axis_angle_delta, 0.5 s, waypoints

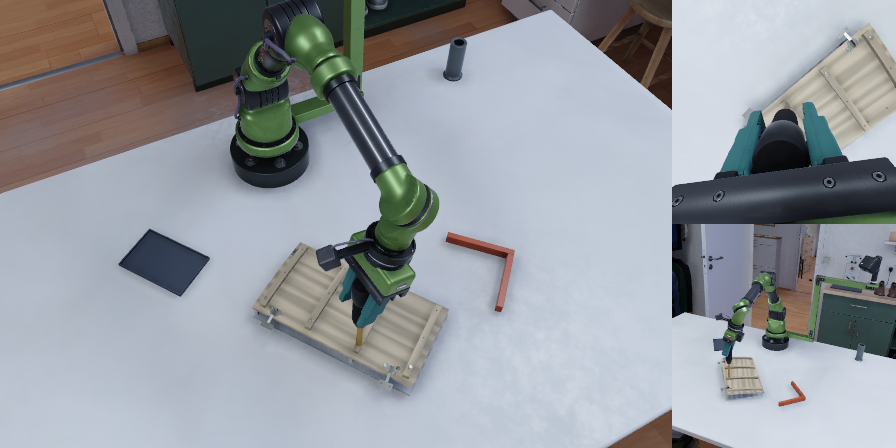R 496 -48 189, 0 -30 -96, -99 -10 3, 39. Camera 854 -260 967, -53 26 -81, 45 90 0

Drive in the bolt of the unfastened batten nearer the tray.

position: -0.2 -0.1 -0.2; rotation: 0.76 0.26 -0.59 0.2; gripper: 0.0
